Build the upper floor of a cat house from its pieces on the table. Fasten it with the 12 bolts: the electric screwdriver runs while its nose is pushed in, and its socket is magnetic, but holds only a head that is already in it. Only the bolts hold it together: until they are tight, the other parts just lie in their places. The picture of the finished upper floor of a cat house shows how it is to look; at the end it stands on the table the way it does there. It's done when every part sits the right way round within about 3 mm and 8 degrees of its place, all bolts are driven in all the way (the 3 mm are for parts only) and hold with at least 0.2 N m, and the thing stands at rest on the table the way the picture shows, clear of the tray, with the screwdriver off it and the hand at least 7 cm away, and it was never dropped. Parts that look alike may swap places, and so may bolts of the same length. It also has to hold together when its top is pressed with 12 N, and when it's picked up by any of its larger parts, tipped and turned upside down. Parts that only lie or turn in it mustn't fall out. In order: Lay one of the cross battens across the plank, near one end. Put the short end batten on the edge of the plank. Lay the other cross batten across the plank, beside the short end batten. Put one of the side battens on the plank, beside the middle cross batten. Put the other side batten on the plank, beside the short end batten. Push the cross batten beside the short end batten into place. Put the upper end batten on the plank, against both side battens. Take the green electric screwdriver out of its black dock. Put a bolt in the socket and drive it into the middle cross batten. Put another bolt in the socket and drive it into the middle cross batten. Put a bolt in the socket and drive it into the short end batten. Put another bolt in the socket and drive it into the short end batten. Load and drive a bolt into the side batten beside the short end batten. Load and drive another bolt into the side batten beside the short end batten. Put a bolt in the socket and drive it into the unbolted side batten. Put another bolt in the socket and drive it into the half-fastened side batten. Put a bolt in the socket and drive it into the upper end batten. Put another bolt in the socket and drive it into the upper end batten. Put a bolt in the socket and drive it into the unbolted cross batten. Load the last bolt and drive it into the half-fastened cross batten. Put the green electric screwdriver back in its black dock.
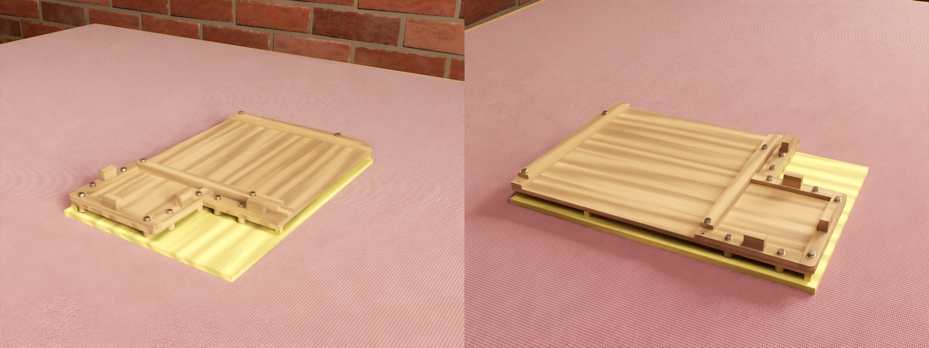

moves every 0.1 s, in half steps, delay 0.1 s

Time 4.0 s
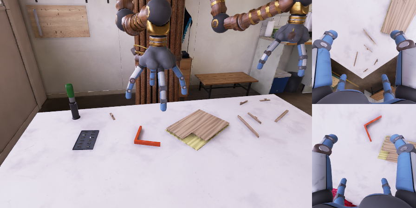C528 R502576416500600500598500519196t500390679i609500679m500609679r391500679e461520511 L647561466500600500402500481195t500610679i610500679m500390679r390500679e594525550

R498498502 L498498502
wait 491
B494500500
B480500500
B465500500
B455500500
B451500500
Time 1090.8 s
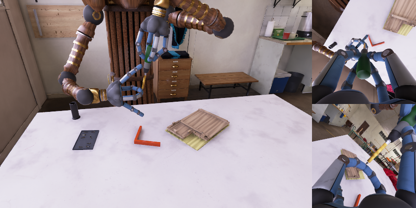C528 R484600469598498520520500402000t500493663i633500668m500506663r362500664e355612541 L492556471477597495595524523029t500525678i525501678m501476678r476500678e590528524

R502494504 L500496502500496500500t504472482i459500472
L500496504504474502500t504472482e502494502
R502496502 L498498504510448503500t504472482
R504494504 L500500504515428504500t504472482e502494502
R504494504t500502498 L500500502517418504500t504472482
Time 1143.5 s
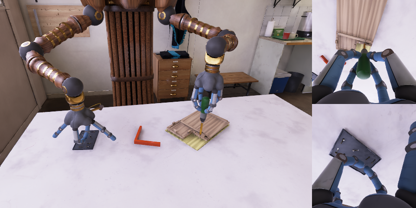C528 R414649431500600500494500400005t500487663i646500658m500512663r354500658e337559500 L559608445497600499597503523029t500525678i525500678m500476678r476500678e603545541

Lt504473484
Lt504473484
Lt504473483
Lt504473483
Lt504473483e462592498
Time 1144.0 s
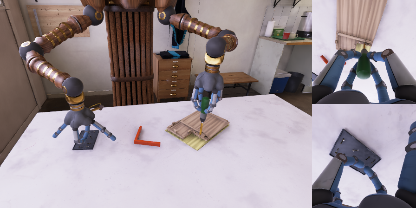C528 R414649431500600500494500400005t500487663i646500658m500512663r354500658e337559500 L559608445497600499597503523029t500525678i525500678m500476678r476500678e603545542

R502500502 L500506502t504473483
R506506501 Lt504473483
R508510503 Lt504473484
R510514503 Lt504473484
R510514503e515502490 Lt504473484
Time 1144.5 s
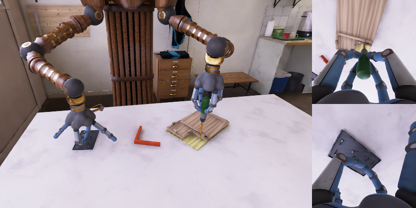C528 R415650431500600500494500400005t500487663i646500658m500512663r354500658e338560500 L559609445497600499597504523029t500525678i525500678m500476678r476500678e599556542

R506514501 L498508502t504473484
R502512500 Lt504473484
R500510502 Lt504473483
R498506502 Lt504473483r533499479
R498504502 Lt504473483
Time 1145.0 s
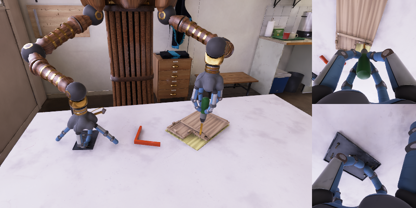C528 R417654431500600500494500400005t500487663i646500658m500512663r354500658e340561499 L559609445497600499597503523029t500525678i525500678m500476678r476500678e599557542

R500502502 Lt504473483
L500508504t504473483
Lt504473483
Lt504473483
Rt500501500 L498508502t504473483
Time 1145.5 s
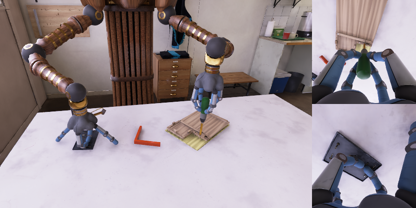C528 R416655432500600500494500400005t500487663i646500658m500512663r354500658e340561499 L559609445497600499597503523029t500525678i525500678m500476678r476500678e599557542

Lt504473483
R500500502 Lt504473484
R500502500 Lt504473484
Rt500505500m500495500 Lt504473484
R500502502 Lt504473483
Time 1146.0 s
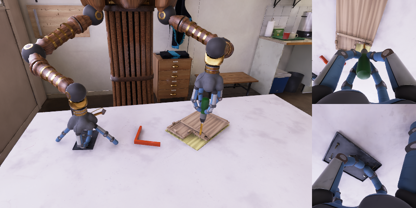C528 R416655432500600500494500400004t500489663i646500658m500512663r354500658e340561499 L559609445497600499597503523029t500525678i525500678m500476678r476500678e599557542

R500502502t500504500m500496500 Lt504473483
Rt500501499m500498499 Lt504473483
Rt500503497i496500504m500495496r503500503 Lt504473483
Rt500505496i492500506m500492494r507500506 L498508502t504473483
Ri492500506r507500506 Lt504473484
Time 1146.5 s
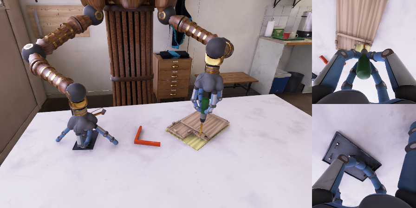C528 R416655431500600500494500400000t500493662i645500658m500508662r355500658e340561499 L559609445497600499597503523029t500525678i525500678m500476678r476500678e599557542

Ri492500506r508500506 Lt504473484
Ri492500506r508500506 Lt504473484
Ri492500505r508500506 Lt504473483
Ri492500505r508500505 Lt504473483
Ri492500505r508500505 Lt504473483
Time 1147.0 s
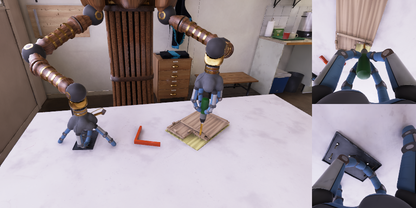C528 R416655431500600500494500400000t500493662i634500667m500508662r364500666e340561499 L559609445497600499597503523029t500525678i525500678m500476678r476500678e599557542

Ri492500505r508500505 Lt504473484
Ri492500505r508500505 L500508502t504473484
Rt500502498i492500505m500496497r508500505 Lt504473483
R500500502i492500505 Lt504473484
R502496502t500502499i492500505r508500505 Lt504473484
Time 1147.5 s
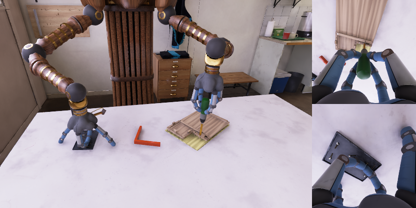C528 R416655431500600500494500400000t500493662i632500668m500508662r367500667e340561499 L559610445497600499597503523029t500525678i525500678m500476678r476500678e599557542

R500492502i492500505m500497498r508500505 Lt504473484
R498484502i495500503 Lt504473484
R500476500t500501499i499500501r503500502 Lt504473484
R502474500i503500498r499500499 Lt504473484
R502478500i504500497r497500498 Lt504473483r533499478
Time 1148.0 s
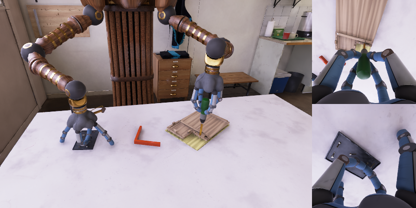C528 R416651431500600500494500400000t500493662i625500673m500508662r375500672e339560499 L559610445497600499597503523029t500525678i525500678m500476678r476500678e599557542

R500486500i504500497r496500497 Lt504473483
R500494502i504500498m500498499r496500498 L498508502t504473484
Ri503500498r497500498 Lt504473484
R500498502r498500499 Lt504473484
Ri501500499 Lt504473484
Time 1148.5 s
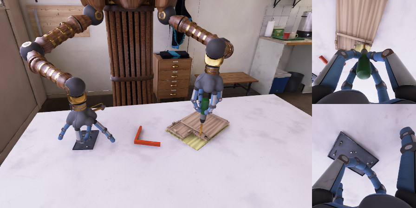C528 R417648431500600500494500400000t500493662i631500669m500507662r369500669e339559499 L559610445497600499597503523029t500525678i525500678m500476678r476500678e599557542

Rr498500499 Lt504473484
Ri501500499 L498508504t504473483i458502469m504540470r534496478
Ri501500499 Lt503473484i459508470m511540471r535491478
Lt503474484i463515471m518540471r535485478
Ri501500500 Lt503475484i467517476m520540471r536483478
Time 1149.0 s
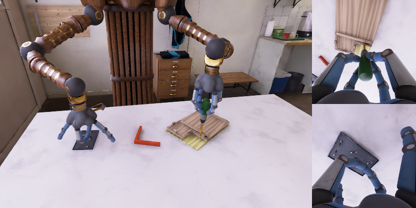C528 R417648431500600500494500400000t500493662i632500668m500507662r367500668e339559499 L559610445497600499597503524027t500524677i518490676m486477676r473509678e599557542

L498508502t503474484i468516478m518539471r536484478
Lt503473484i466514477r535485478
Lt503473483i462510475
Lt503473483i459506474m503540471r529492480
Lt503473483i458501473m497539471r528497481
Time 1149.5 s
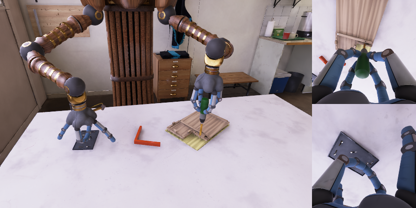C528 R416648431500600500494500400000t500493662i633500668m500507662r367500668e339559499 L559610445497600500597503523029t500525678i528504679m508477677r480497676e599557542

Lt503474484i457499474m494539472r527499482
Lt504474484i457498473r527500482
Lt504474484m494540472r527500482
Lt504473483i457498473m494540471
Lt504473483r527500481
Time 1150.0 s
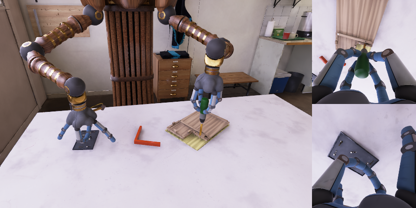C528 R417648431500600500494500400000t500493662i633500668m500507662r367500668e339559499 L559610445497600500597503523029t500525678i528503679m507476677r480497676e599557542

Lt504473483
Lt504473483i458498473r528500481
Lt504473483r528500481
Lt504473483i458498473m495540471
Lt504473483r528501481
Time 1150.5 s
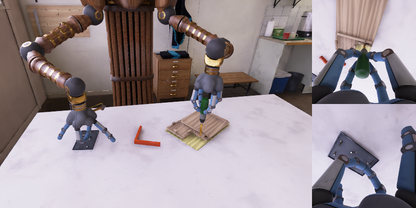C528 R417648431500600500494500400000t500493662i633500668m500507662r367500668e339559499 L559610445497600500597503523029t500525678i528502679m505476677r479498677e599557542

Lt504473484
Lt504473484r529500481
Lt504473483
Lt504473483
Lt504473483i459498473
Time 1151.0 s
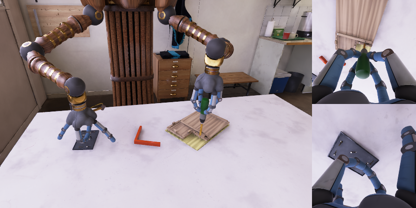C528 R417648431500600500494500400000t500493662i633500668m500507662r367500668e339559499 L559610445497600499597503523029t500525678i527501678m503476677r478499677e599557542

Lt504473483r530500480
Lt504473483m496540471
Lt504473483
Lt504473483
Lt504473483i458499472r530500480
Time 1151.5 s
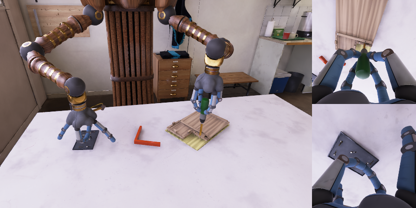C528 R417648431500600500494500400000t500493662i633500668m500507662r367500668e339559499 L559610445497600499597503523029t500525678i527501678m502476677r478500677e599557542

Lt504473483
Lt504473483i459499473
Lt504473483
Lt504473483i459499473
Lt504473483
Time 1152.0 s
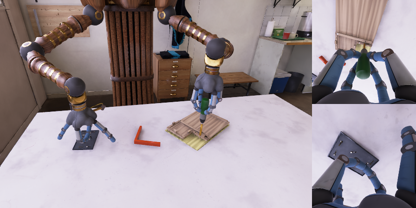C528 R417648431500600500494500400000t500493662i633500668m500507662r367500668e339559499 L559610445497600499597503523029t500525678i526500678m501476677r477500677e599557542

Lt504473483
Lt504473483i459500473r531499480
Lt504473483
Lt504473483
Lt504473483
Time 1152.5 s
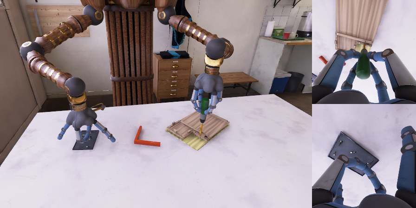C528 R417648431500600500494500400000t500493662i633500668m500507662r367500668e339559499 L559610445497600499597503523029t500525678i526499678m500476677r477501677e599557542

Lt504472483i459501473r531498480
Lt504472483
Lt504472482
Lt504472483
Lt504472483
Lt504472483
Lt504472483m500540472
Lt504472483
Lt504472483r531497481
Lt504472483i460502474
Lt504472483
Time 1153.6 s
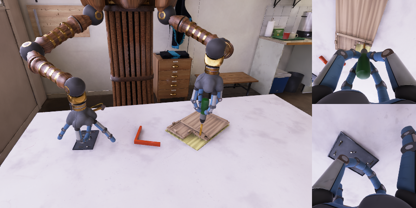C528 R417648431500600500494500400000t500493662i633500668m500507662r367500668e339559499 L559610445497600499597503523029t500525678i526500678m501476678r477500677e599557542

Lt504472483
Lt504472483
Lt504472483
Lt504472483
Lt504472483
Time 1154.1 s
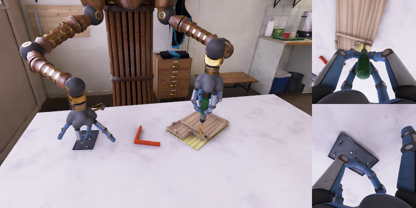C528 R417648431500600500494500400000t500493662i633500668m500507662r367500668e339559499 L559610445497600499597503523029t500525678i526500678m501476678r477500677e599557542

Lt504472483r530498481
Lt504472483
Lt504472483
Lt504472483
Lt504472483
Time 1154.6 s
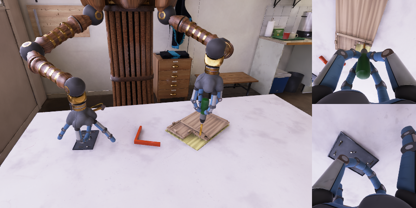C528 R417648431500600500494500400000t500493662i633500668m500507662r367500668e339559499 L559610445497600499597503523029t500525678i526500678m501476678r477500677e599557542

Lt504472483m498540472
Lt504472483
Lt504472483
R504494504 Lt504472483
R511484509 L500506502t504472483
R522470518e507484487 L502504504500500502500t504472483
R537452524 L507500507498500504500t504472483
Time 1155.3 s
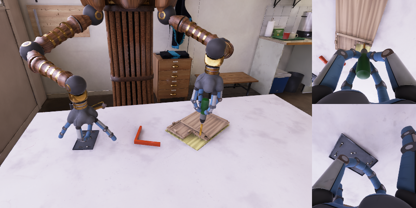C528 R418646432501600500494500400000t500493662i633500668m500507662r367500668e339558499 L559610445497600499597503523029t500525678i526500678m501476678r477500677e599557542

R552436531503498494500 L515500510495500511500t504472482i459501473
R564428537508496483500 L524502516492500517500t504472483
R571434543513492470500e500508504 L532506521488500521500t504472483
R573448545515490456500 L537508524487500526500t504472483
R571458545518488442500 L541510526487500528500t504472482
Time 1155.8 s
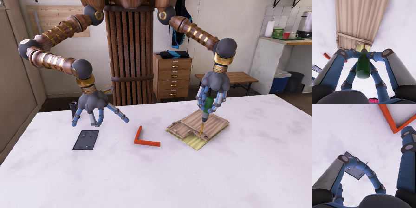C528 R436629442517598506499507400000t500493662i633500668m500507662r367500668e339556497 L565610448482598492596519522029t500525678i526500678m501476678r477500677e603562551

R571464547519486434500 L541514526485500528500t504472482i458502471m499540471
R571468547517488430500e500596560 L539516524485500528500t504472482
R574472548514492428500 L534516520489500525500t504472483i458501472
R572474549510494428500e524614576 L524508514492500519500t504472482i459501473
R571474547505496429500e530604577 L513498509493500513500t504472482i458501472
